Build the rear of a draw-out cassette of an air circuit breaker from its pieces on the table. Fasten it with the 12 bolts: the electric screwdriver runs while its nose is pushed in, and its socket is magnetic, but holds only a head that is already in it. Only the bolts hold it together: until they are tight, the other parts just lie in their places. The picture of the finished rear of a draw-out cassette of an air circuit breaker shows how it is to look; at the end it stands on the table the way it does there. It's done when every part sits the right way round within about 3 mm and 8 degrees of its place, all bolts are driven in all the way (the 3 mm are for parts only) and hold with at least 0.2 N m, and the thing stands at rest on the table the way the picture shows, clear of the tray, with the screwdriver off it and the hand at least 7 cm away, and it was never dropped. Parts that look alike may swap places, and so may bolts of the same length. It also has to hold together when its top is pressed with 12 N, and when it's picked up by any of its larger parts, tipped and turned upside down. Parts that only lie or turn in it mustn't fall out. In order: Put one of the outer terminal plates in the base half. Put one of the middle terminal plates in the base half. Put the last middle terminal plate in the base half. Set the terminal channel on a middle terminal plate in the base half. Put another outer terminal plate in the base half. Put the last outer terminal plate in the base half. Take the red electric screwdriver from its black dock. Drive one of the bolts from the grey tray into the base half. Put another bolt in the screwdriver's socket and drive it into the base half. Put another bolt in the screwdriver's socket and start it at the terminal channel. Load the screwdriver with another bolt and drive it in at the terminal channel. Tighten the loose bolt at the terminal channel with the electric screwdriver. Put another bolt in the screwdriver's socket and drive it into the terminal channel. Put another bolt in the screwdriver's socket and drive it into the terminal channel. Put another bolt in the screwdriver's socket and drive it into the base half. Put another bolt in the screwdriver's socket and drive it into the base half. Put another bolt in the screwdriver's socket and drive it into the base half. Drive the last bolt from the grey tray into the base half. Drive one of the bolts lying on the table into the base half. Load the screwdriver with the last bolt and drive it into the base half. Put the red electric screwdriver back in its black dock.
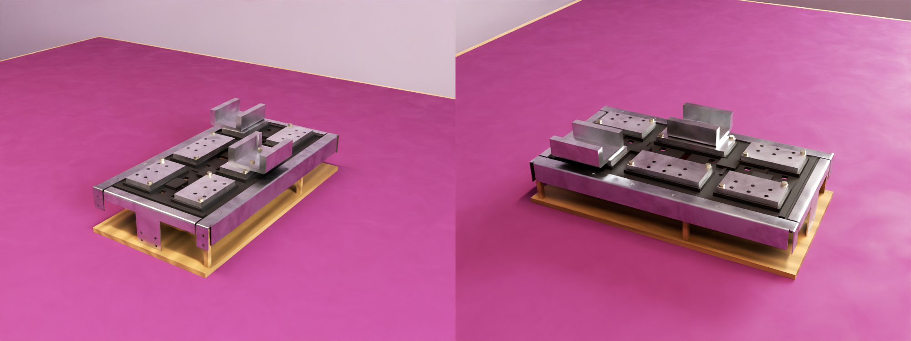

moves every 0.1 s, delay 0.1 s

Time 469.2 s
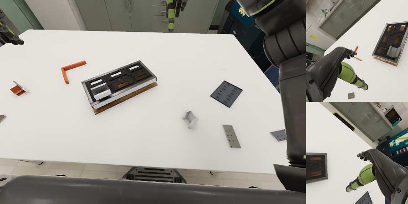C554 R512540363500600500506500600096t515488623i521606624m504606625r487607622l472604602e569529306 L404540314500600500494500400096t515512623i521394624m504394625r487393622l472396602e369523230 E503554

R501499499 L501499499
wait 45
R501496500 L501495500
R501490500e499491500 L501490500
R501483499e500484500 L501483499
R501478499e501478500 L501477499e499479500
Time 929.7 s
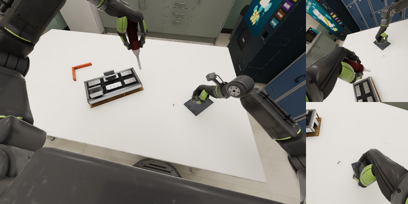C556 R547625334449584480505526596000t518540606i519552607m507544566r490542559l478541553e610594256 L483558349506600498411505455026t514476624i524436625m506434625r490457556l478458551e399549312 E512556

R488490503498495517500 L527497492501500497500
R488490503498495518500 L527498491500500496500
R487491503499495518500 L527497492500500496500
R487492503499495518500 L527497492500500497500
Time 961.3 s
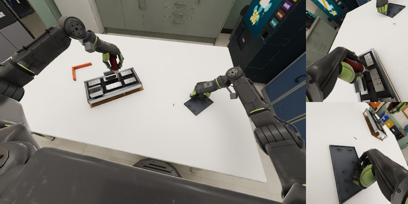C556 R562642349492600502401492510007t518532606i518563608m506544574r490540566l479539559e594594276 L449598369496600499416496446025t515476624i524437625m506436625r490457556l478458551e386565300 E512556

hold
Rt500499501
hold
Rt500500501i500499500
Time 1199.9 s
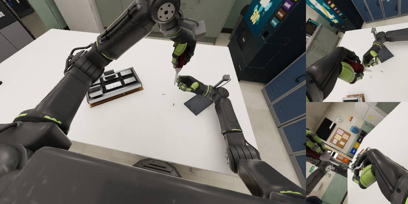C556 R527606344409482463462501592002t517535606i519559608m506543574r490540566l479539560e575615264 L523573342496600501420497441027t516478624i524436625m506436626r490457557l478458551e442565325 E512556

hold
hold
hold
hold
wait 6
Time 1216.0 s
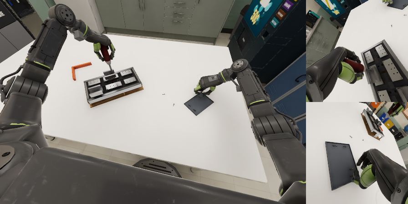C556 R567636353492600501401492508006t517532607i518562608m506543574r490540566l479539560e590590281 L437595383496600501416497447027t516478624i524436625m506436625r490457556l478458551e397575307 E512556

L501503499t502474492
L501504498t502471491i498514496m499514495
Lm500514495
L500503499
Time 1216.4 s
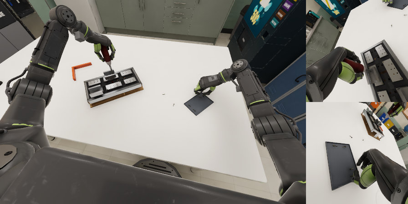C556 R566636353492600501401492508006t517532607i518562608m506543574r490540566l479539560e590590281 L438596383496600501416497446025t516477624i523437625m506437625r490457556l478458551e398577307 E512556

L500504499
L500505499
hold
hold
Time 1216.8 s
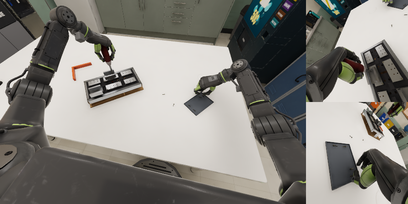C556 R566636353492600501401492508006t517532607i518562608m506543574r490540566l479539560e590590281 L438596383496600502416497446025t516478624i524437625m506437626r490457556l478458551e398577307 E512556

L500505499
hold
hold
L500505498
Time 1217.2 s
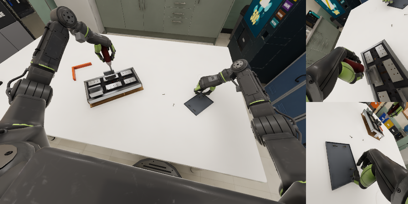C556 R566636353492600501401492508006t517532607i518562608m506543574r490540566l479539560e590590281 L438596383496600502416497446025t516478624i524438625m507438626r490457556l478458551e398577307 E512556

hold
hold
hold
hold
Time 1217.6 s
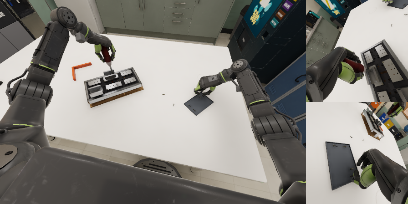C556 R566636353492600501401492508006t517532607i518562608m506543574r490540566l479539560e590590281 L438596383496600502416497446025t516478624i524438625m507438626r490457556l478458551e398577307 E512556

hold
Le505509501
L499505499
hold
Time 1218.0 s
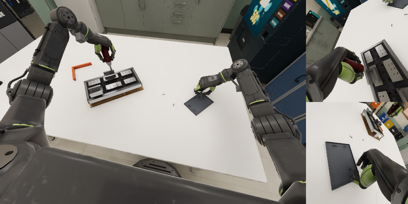C556 R566636353492600501401492508006t517532607i518562608m506543574r490540566l479539560e590590281 L438596383496600502416497446025t516478624i524437625m507438626r490457556l478458551e399578307 E512556

hold
hold
L500505498
hold
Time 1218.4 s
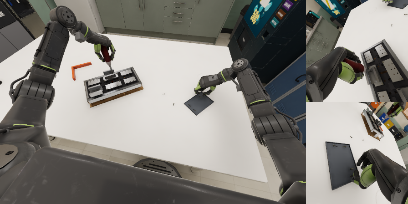C556 R566636353492600501401492508006t517532607i518562608m506543574r490540566l479539560e590590281 L437596383496600502416497446025t516478624i524437625m507437626r490457556l478458551e399578307 E512556

L500505499
hold
hold
hold
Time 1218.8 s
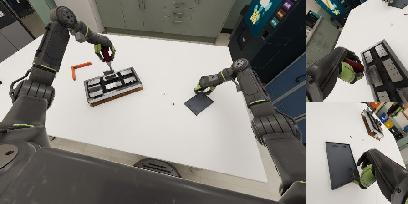C556 R566636353492600501401492508006t517532607i518562608m506543574r490540566l479539560e590590281 L437596383496600502416497446025t516478624i524438625m507438626r490457556l478458551e399578307 E512556

hold
L500505498
hold
hold
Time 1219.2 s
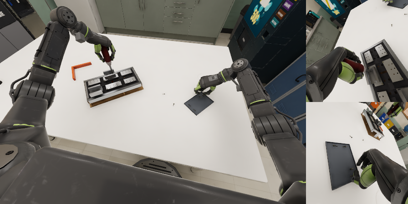C556 R566636353492600501401492508006t517532607i518562608m506543574r490540566l479539560e590590281 L438596383496600502416497446025t516478624i524438625m507438626r490457556l478458551e399578307 E512556

L500505499
hold
R500501498500498500500
R499504497500495499500
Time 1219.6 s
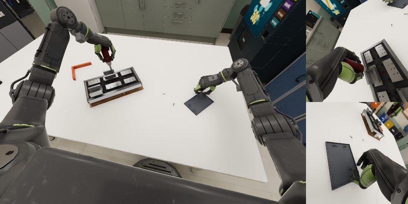C556 R566636353492600501401492508006t517532607i518562608m506543574r490540566l479539560e590590281 L438596383496600502416497446025t516478624i524438625m507438626r490457556l478458551e399578307 E512556

R498507496500492498500 L500505499
R498508496500490498500 Lm499513495
R499508497500492499500
R500507498500495499500 L500505498
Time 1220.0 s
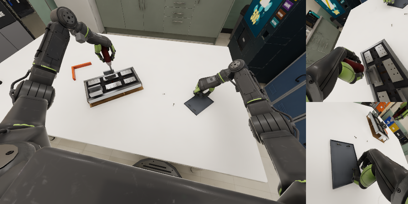C556 R566638352493600500400493499006t517532607i518562608m506543574r490540566l479539560e588589283 L438597383496600502416497446025t516478624i524438625m507438626r490457556l478458551e399578307 E512556

R500505498
R500502499
L500505499
hold
